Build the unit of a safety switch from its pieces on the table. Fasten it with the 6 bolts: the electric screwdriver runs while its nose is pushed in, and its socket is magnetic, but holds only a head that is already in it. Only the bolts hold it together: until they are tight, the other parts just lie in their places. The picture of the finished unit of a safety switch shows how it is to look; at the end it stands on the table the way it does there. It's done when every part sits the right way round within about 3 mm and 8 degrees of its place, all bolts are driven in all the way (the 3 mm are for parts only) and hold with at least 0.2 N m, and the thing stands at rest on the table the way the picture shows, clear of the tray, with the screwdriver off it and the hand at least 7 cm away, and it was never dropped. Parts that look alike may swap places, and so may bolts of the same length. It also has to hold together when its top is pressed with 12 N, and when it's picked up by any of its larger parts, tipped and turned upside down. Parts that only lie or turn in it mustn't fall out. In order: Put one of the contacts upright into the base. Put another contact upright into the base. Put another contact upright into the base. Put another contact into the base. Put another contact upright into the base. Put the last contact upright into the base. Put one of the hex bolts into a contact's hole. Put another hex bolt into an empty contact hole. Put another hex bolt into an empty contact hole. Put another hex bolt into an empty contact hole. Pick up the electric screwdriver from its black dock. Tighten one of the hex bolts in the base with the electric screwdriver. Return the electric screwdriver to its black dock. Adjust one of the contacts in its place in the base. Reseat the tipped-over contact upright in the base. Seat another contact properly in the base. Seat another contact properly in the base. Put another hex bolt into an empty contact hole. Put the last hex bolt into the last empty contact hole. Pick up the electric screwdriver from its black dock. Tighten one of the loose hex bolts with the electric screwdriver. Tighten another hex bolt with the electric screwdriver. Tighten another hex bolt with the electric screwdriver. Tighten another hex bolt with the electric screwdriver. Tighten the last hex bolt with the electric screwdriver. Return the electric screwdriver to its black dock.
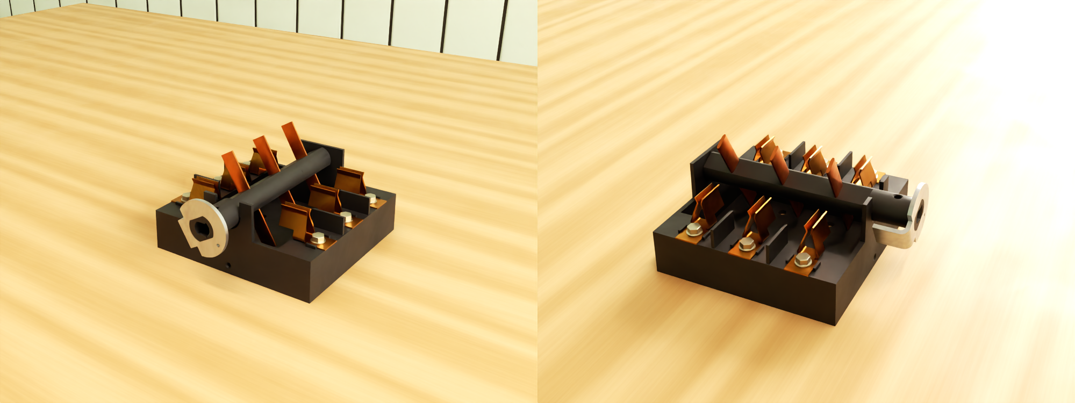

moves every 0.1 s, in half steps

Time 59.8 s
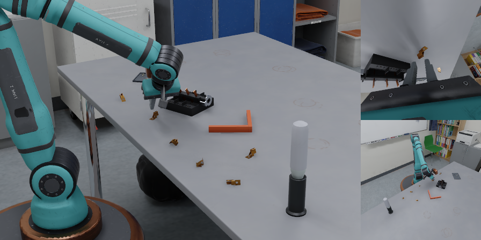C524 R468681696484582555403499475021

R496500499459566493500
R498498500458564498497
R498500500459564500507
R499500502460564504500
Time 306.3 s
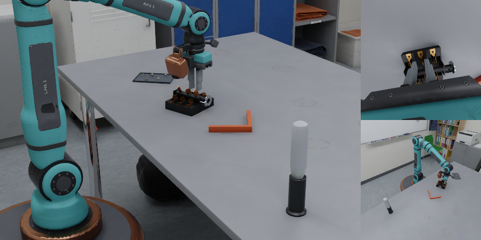C524 R501675724500600501578501438019

R469448551509466496513
R458458572511452493500
R450472588515442492513
R446486600517434494500
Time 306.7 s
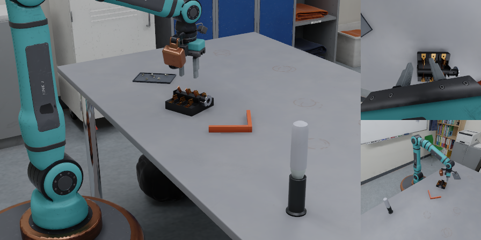C524 R495668735502600507591501459045

R445494602519432495513
R445502602520430497500
R442506601520430499514
R442510601519430502500
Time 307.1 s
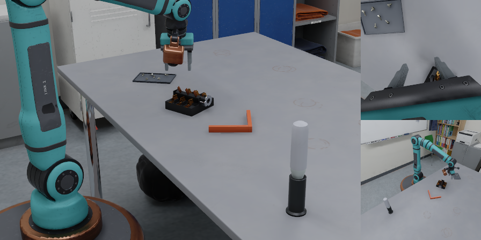C524 R485668753499598518600501499072

R440512601519430504512
R440514601519430504500
R440514601520432505513
R442520601518432508500
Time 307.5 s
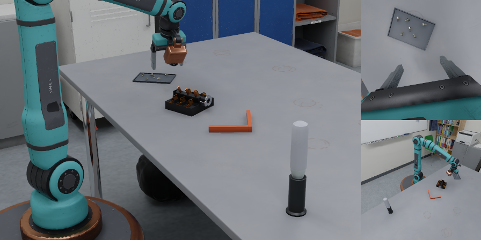C524 R475670770488596525592501539097

R444524600517434510509
R450528590515440511500
R457526578513448511503
R469520557510460508500
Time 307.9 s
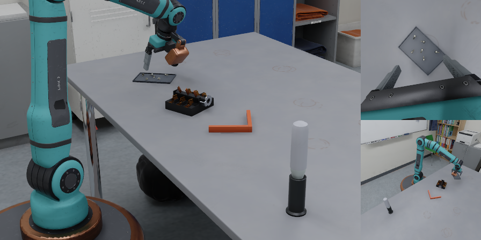C524 R466675786474593527572501570109

R478514538506474507500
R488506519503486503500
R494502508
hold
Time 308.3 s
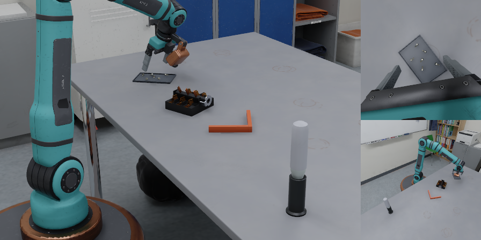C524 R464677791468591525563501578109

hold
hold
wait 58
R500498500500500500497
R500498500499498496500
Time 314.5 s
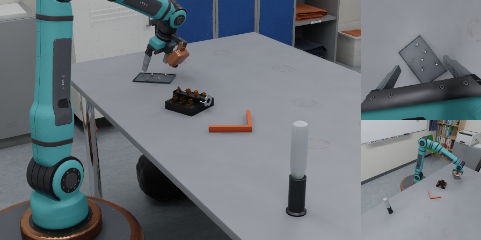C524 R464677791468591525563501578106

R502496501494494493490
R504496501487484482500
R507496504481476472487
R510496508475466459500
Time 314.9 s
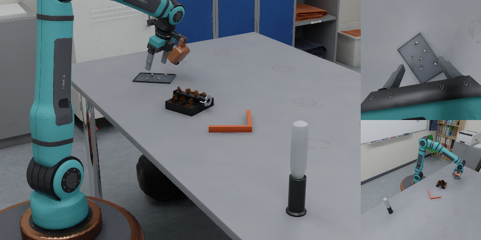C524 R464677791474595517557500582083

R513496509471460449486
R515498511472456443500
R517500510475454440486
R517500510479452437500
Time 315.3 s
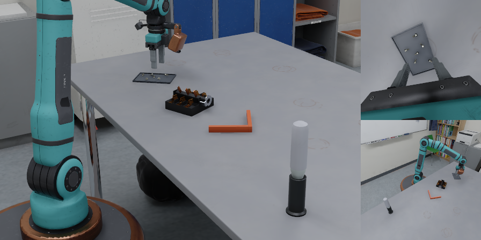C524 R467677793503600498534500594055

R517500510484452434486
R515500511488452433500
R515502509494452432486
R515502509498454433500
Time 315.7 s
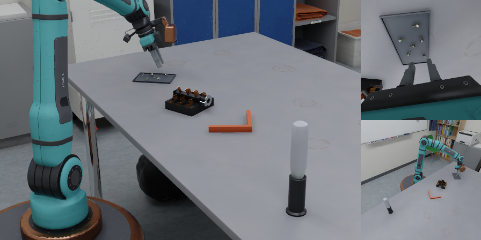C524 R470678795537593496510501600031

R514502507502454434489
R514502507508456438500
R512504507509458444497
R508504506510466456500
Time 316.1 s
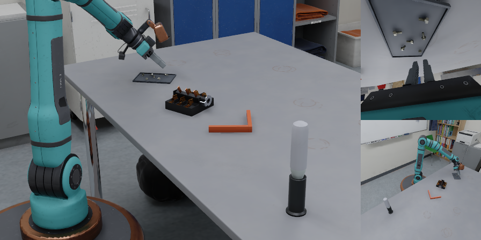C524 R473679796571570513480501598013

R505502503509476469500
hold
R502500500504494493500
R500498500501498498500
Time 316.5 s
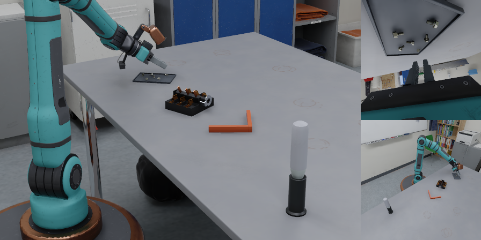C524 R473679797577559524470501595013

hold
R500498498
hold
hold
hold
hold
hold
hold
hold
hold
R500498498
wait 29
R500500498
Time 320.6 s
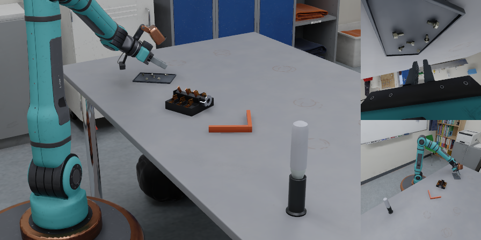C524 R474680797577558524470501595013

R500506498
R502516500
R502526500501502498500
R502532500
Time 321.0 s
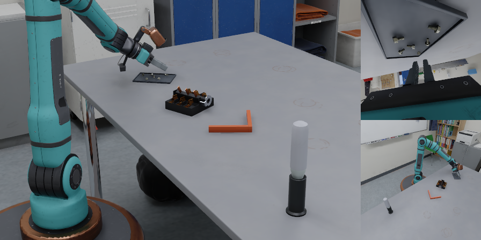C524 R474682797578558524470501595013

R502530500
R500520498500500500500
R500512498
hold
